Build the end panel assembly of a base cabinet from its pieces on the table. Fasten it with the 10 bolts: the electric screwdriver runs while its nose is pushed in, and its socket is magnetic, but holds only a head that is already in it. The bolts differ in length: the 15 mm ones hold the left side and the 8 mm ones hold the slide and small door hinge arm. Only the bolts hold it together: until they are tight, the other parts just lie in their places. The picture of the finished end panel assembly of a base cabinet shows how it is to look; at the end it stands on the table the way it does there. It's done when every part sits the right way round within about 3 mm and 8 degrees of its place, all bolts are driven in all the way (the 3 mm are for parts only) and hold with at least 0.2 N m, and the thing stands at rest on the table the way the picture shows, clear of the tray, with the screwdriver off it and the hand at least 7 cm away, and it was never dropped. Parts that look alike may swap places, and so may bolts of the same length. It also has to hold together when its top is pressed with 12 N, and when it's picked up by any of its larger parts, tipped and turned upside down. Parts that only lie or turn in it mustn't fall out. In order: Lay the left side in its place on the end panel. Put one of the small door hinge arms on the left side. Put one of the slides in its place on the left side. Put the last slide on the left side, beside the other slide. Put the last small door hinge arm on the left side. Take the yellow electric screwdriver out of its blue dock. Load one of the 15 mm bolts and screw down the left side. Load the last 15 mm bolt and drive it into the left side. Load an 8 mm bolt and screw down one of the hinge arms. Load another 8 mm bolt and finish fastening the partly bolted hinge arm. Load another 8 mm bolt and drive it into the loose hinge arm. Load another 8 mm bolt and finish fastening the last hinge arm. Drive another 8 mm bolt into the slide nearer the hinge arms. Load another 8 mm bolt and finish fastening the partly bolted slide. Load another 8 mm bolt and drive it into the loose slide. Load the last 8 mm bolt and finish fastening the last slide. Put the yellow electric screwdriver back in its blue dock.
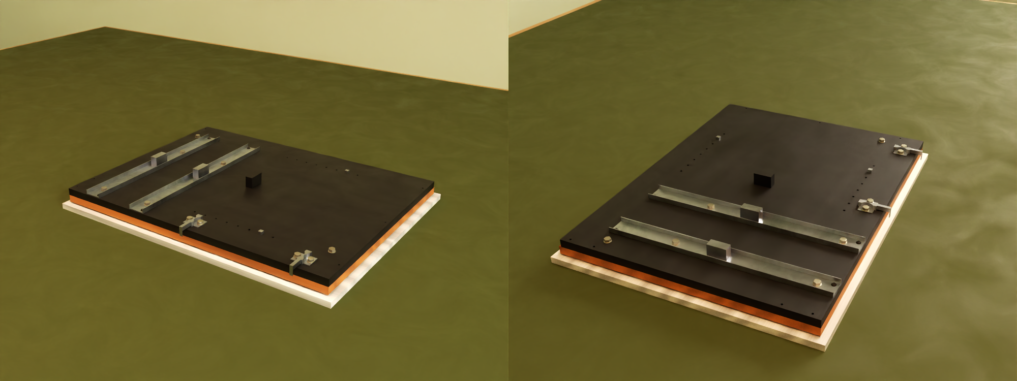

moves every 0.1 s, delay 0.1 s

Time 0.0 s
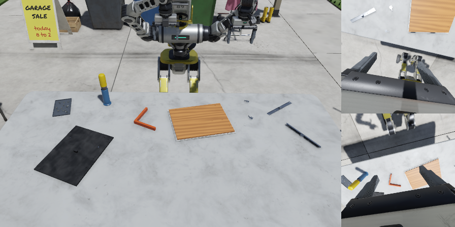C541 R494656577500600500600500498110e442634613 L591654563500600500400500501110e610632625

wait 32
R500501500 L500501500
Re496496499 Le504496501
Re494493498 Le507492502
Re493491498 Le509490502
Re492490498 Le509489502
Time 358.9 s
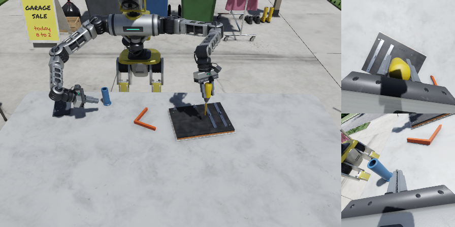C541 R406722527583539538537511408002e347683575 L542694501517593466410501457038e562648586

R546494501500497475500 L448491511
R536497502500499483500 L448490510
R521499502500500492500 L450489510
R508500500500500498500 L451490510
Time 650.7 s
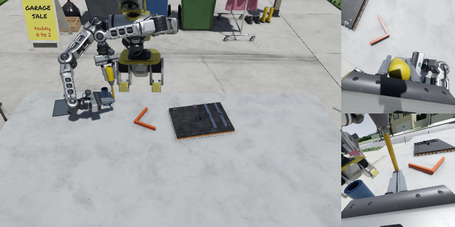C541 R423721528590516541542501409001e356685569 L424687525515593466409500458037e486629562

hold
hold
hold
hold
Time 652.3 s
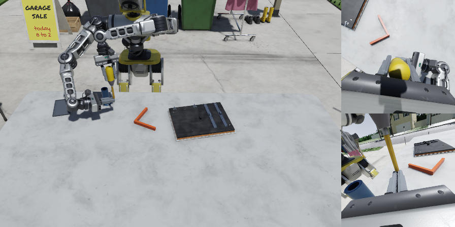C541 R423721528590516541542500409002e356685569 L424687525516593466409500458037e486629562

hold
hold
hold
hold
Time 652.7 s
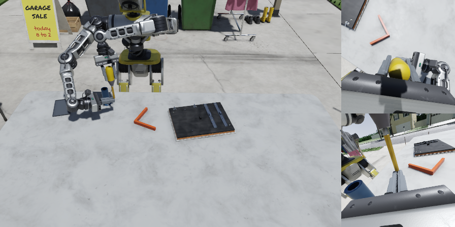C541 R423721528590516541542500409002e356685569 L424687525516593466409500458037e486629562

hold
hold
hold
L499504501
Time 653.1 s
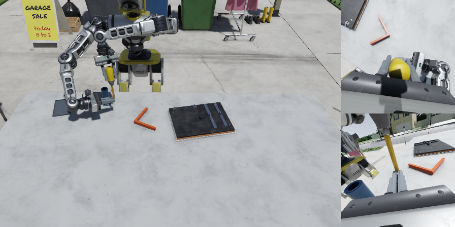C541 R423721528590516541542500409002e356685569 L424687525516593466409500458037e486629562

hold
hold
hold
hold
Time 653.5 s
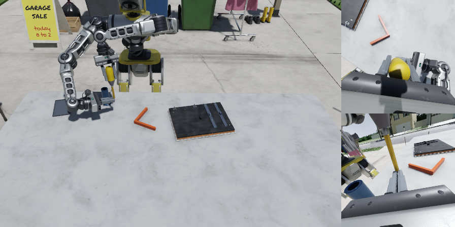C541 R423721528590516541542500409002e356685569 L424687525516593466409500458037e485629562

hold
hold
hold
hold
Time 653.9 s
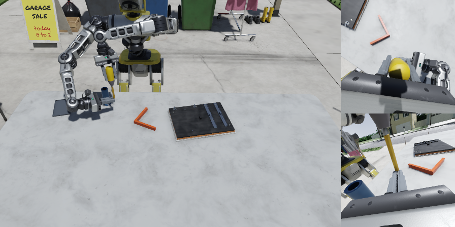C541 R423721528590516541542500409002e356685569 L424687525516593466409500458037e486629562

hold
hold
hold
hold
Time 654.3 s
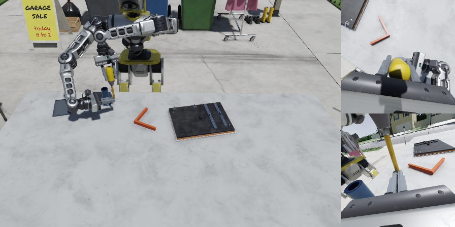C541 R423721528590516541542500409002e356685569 L424687525516593466409500458037e485629562

hold
hold
hold
hold
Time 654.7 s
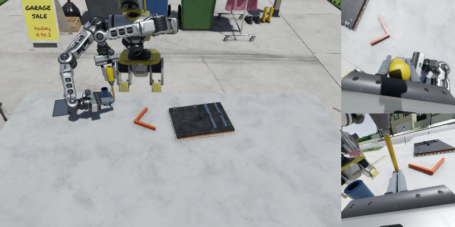C541 R423721528590516541542500409002e356685569 L424687525516593466409500458037e486629562

hold
hold
hold
hold
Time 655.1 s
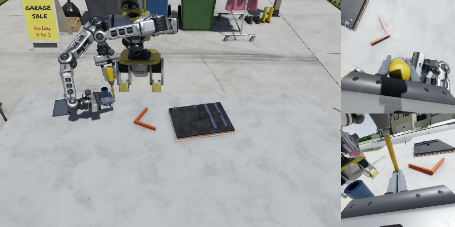C541 R423721528590516541542500409002e356685569 L424687525516593466409500458037e486629562

hold
hold
hold
R500498501500500499515
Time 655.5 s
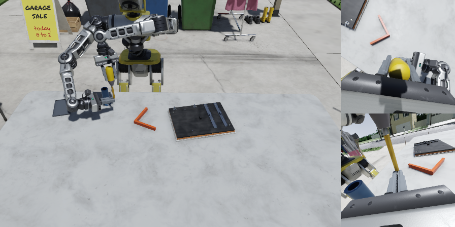C541 R423721528590516541542500409002e356685569 L424687525516593466409500458037e485629562

R500498501500500499512
R500499500 L498503501
hold
L500497500
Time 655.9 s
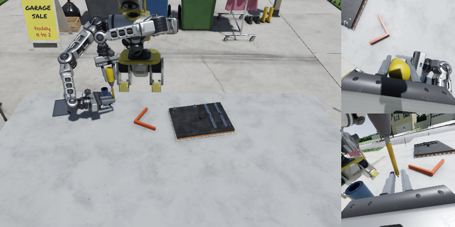C541 R424720528590515541542500409017e356685569 L424688525515593466409500459037e486630562

L500496500
L500495500
R498501500 L500494501
R496500498 L501493501500499500500
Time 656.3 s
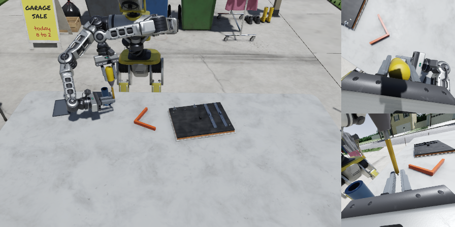C541 R423721528590515541542500409014e356685569 L424687525515593466409500459037e486630562

R489499495 L507492500500494500500
R483497493501500501500 L515493498500487500500
R480496493506501505500 L527494497500477500500
R479494495512502510500 L537496496500468500500
